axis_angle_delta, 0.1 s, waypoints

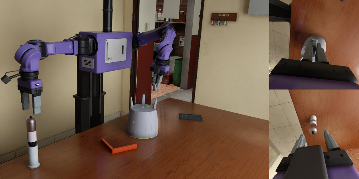R 348 -740 253, 0 0 -100, 100 2 0, 62. L 467 -31 255, -19 2 -98, 98 11 -18, 15. Base. Camera 1288 -1297 619, -59 77 -26, 79 62 4

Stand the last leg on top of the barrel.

right position: 0.0 0.0 0.0; rotation: 0.69 0.28 0.67 0.8
left position: 0.9 -5.0 -0.4; rotation: -0.63 -0.48 0.61 12.9; gripper: 1.2
base: 0.0 0.0 0.0
